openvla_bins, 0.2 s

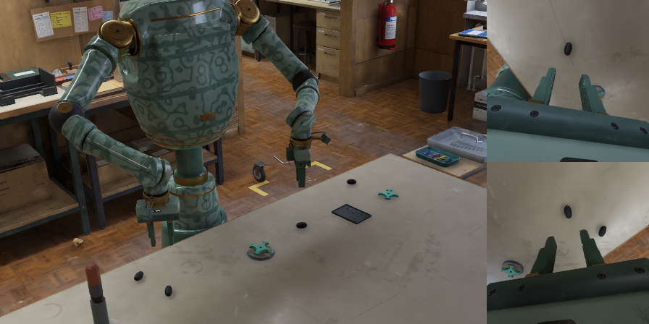R -221 215 1629, 5 91 42, -100 7 -3, 38. L 185 59 1926, 4 91 42, 5 42 -91, 38. Base. Camera 1797, -4 -91 -41

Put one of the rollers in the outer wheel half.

129 148 137 129 127 130 88 129 149 138 128 128 128 88 128 128 128
